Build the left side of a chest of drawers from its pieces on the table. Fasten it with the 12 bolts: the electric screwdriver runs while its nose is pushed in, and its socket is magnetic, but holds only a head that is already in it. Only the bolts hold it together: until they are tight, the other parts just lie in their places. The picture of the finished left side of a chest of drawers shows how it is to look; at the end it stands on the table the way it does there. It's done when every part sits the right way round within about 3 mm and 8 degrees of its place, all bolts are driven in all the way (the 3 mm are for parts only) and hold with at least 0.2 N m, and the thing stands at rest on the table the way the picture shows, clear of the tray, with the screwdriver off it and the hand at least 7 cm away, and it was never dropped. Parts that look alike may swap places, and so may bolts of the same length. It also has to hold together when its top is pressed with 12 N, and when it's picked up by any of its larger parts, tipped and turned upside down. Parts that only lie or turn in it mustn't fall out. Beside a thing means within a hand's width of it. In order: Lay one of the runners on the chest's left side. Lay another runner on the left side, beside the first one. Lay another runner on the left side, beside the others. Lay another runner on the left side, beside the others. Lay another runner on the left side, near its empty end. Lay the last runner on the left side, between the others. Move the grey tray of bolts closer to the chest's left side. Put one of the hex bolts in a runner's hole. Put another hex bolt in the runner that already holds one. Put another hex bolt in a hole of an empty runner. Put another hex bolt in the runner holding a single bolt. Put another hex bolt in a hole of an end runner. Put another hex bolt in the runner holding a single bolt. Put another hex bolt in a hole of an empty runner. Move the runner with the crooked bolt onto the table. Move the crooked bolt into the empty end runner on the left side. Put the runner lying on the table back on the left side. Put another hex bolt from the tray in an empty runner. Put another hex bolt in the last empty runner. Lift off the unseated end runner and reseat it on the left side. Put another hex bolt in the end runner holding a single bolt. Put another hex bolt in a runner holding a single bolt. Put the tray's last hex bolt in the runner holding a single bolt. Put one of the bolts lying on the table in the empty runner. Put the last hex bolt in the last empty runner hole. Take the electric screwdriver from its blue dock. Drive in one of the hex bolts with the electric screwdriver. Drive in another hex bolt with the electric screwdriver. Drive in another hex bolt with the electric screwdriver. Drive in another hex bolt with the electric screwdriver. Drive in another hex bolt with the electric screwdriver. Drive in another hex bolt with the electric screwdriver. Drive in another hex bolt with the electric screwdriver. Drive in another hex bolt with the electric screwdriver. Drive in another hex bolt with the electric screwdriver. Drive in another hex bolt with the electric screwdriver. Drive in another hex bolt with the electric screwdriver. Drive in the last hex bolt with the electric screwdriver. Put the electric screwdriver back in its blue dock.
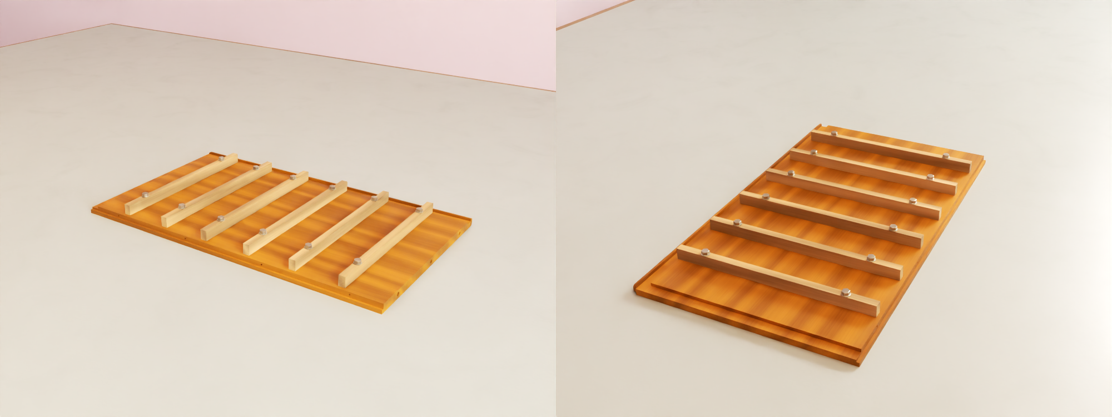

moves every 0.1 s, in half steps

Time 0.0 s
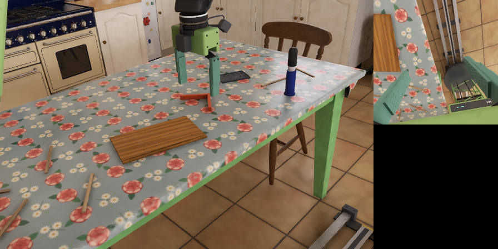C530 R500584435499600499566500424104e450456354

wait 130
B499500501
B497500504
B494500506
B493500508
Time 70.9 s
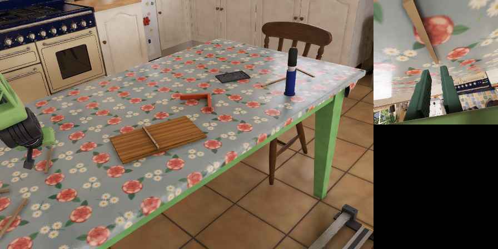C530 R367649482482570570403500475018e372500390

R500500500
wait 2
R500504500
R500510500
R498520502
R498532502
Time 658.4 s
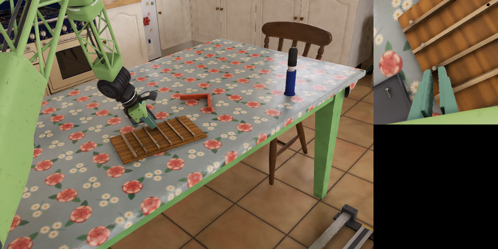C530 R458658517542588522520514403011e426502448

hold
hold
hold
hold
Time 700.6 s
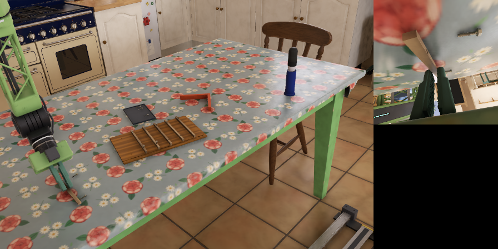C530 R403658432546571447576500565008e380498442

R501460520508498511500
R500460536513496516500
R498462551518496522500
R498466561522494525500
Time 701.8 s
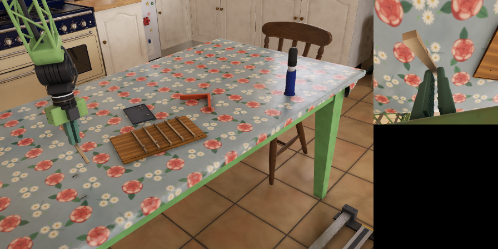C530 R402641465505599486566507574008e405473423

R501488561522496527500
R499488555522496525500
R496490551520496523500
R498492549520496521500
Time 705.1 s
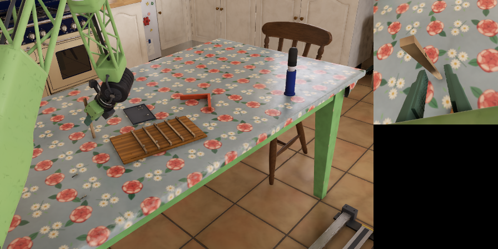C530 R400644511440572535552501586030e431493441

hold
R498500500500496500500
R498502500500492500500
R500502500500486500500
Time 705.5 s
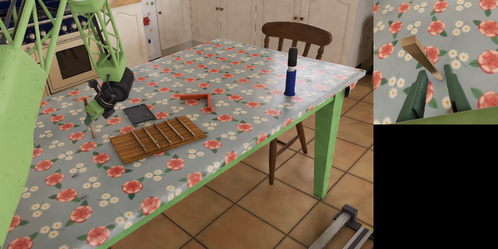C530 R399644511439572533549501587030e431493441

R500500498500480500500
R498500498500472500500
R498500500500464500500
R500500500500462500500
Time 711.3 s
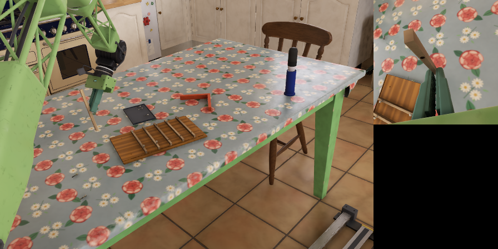C530 R403636507469577444424515563004e420512456

R524512486499524470500
R522510486499524470500
R524508488499526470500
R524508488499526470500
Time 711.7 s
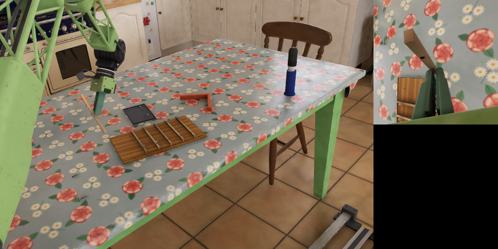C530 R407638505475582448440529574004e420507452

R524508488500526472500
R522508488500524472500
R522506488499524470500
R520508489499524470500
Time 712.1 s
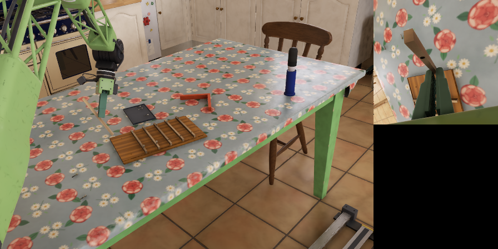C530 R412639502484586452462540583004e420504450

R522508488499526470500
R522508488499526470500
R520506487497526470500
R520506489497524470500
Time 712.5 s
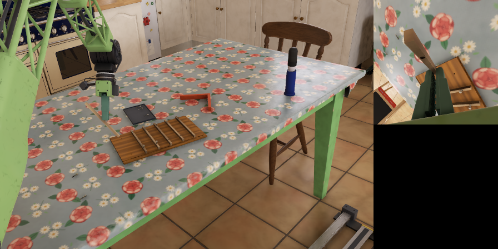C530 R418641499495588453492547588004e419502449

R520506489499524470500
R520506487499526470500
R520504487499526470500
R520508487500524472500
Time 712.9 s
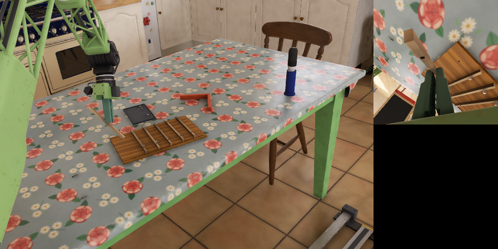C530 R422643497506588452519546587004e417501448

R520508485500524472500
R520508485497526470500
R520508487497526470500
R520508487499524470500
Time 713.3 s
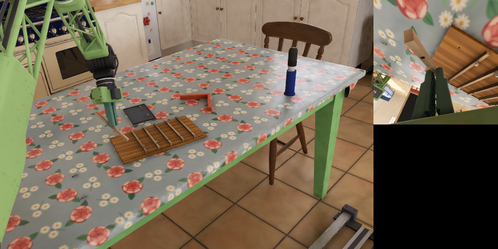C530 R427644494515585449544540580004e416502449

R520508485499524470500
R518508485499526470500
R518508487497526470500
R518506487498526472500
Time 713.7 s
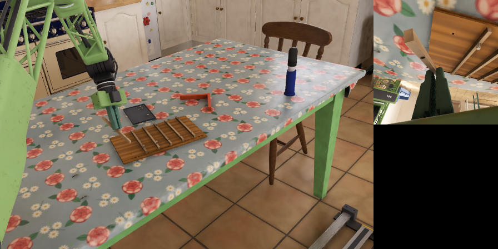C530 R431646490523580445566528569004e415504451

R518508487500524472500
R518506485499524470500
R518508485497526470500
R516512487498524472500
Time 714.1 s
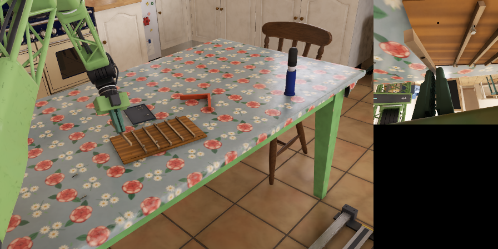C530 R434647488529575440581515557004e415508453

R517514489498522474500
R511518492499518478500
R509524494499514484500
R503530495
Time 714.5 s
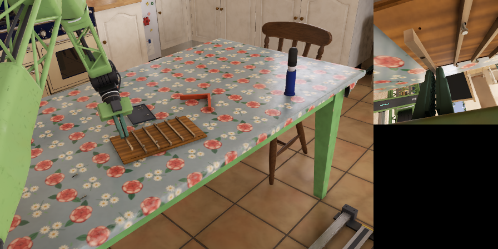C530 R437651486532570436589501545004e416514457

R500532498499502496500
R498524498
R498516498
R500508498
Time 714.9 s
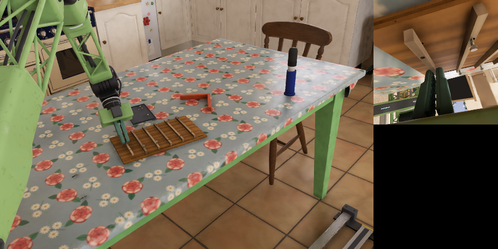C530 R437656485532569435590500544004e415517459

hold
R502502500
hold
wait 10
R500502500
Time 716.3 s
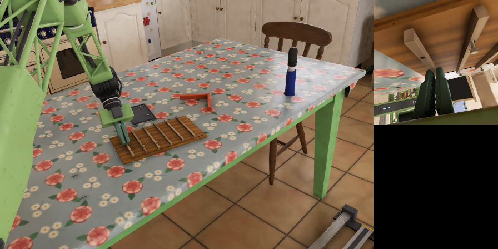C530 R437657485532569435590500544004e415518459

R500504500
R500506498
hold
R500504500
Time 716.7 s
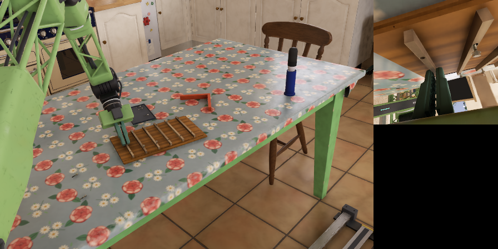C530 R437658485532569435590500544004e415518459

R500504500
R500506500
hold
hold
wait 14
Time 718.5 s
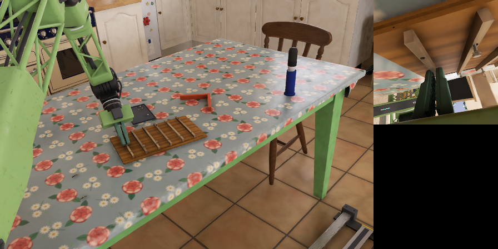C530 R437658485532569435590500544004e415519459

R500504500500500502514
R500504500502500502512
hold
R500502500500500500500
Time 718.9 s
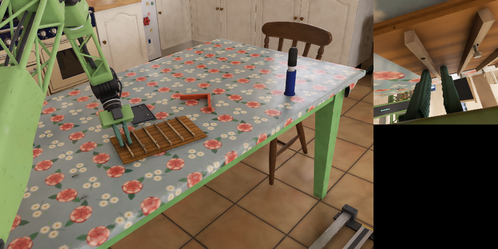C530 R437658485532570436590500544018e415518459

hold
hold
hold
hold
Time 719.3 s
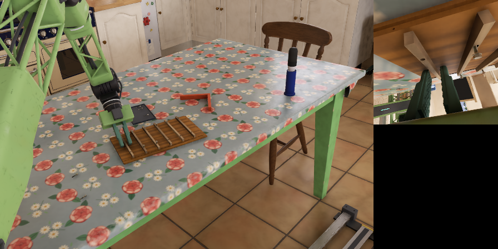C530 R437658485532569435590500544018e415519459

hold
hold
hold
hold
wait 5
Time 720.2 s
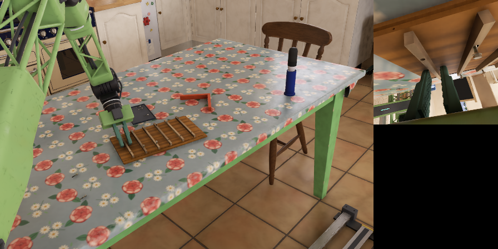C530 R437658485532569435590500544018e415519459

hold
hold
hold
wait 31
R500500500
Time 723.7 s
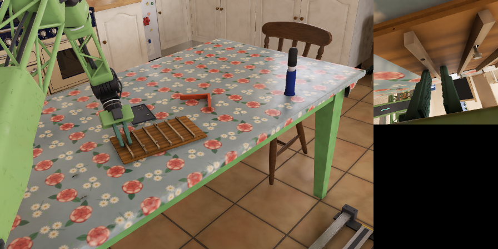C530 R437658485532569435590500544018e415519459

R500494498
R500484498500502500500
R502470502
R503466508500506500494
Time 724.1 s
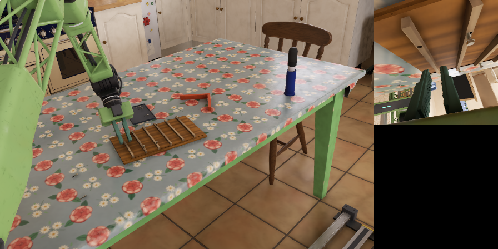C530 R437655485531569435590500543018e416516458

R504466514500512500500
R508472523498520500500
R512482535496528503500
R512494541496534503500
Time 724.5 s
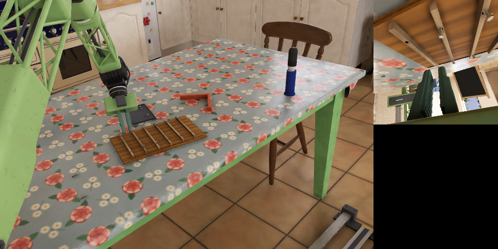C530 R439649491519568430596501527012e421517458

R511504545496538501500
R509506545496540501500
R511508545496540503500
R513506543496540503500
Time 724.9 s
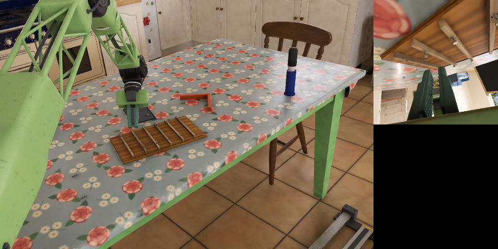C530 R441649500498567426600503499012e431526463

R511506541496540503500
R511506541496540503500
R511502543496540503500
R511502547496540503500
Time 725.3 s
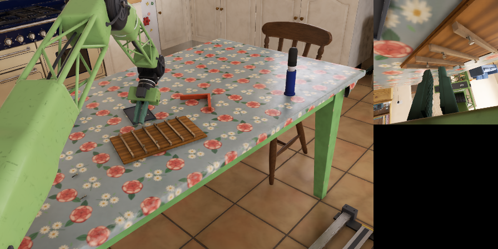C530 R444650509475564428595503470012e441536465

R509500547496538503500
R509500547496538503500
R513500544496540503500
R513502544496540503500
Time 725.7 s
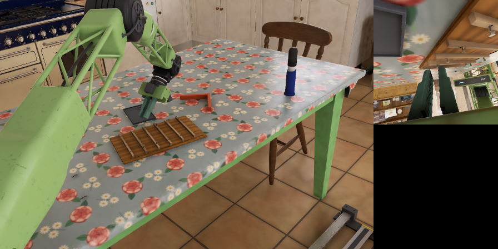C530 R446650519455562436583504445012e450544467

R513504546496540503500
R512504549496540503500
R513504546496542503500
R513504544496540503500
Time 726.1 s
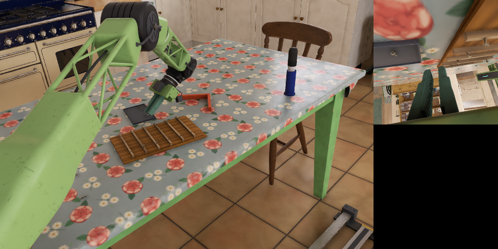C530 R449651529437559450564503423012e459551467

R511502545496540503500
R512502549496540503500
R512502551496540503500
R512502551496540501500
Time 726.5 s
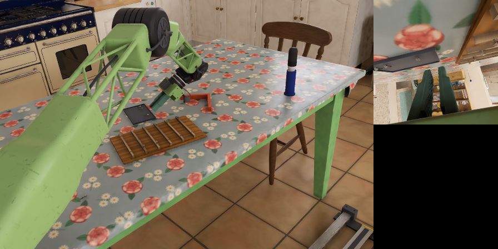C530 R451651539424557468539501408012e466555466

R511502545498536500500
R508502535498528500500
R506504523500520502500
R504502514500512502500
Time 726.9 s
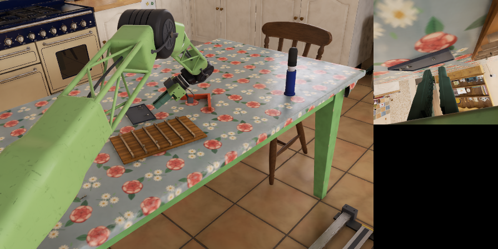C530 R452651545420556481523500403012e469556465

R503500506500506500500
hold
hold
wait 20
R498500500
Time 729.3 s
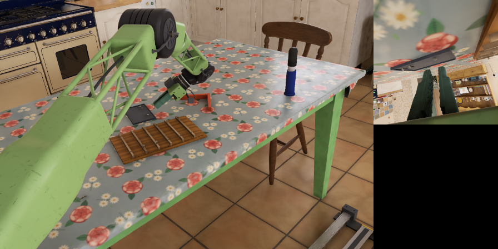C530 R453651546419556483520500402012e470555465

R493502497
R485506496
R477510496
R469516495
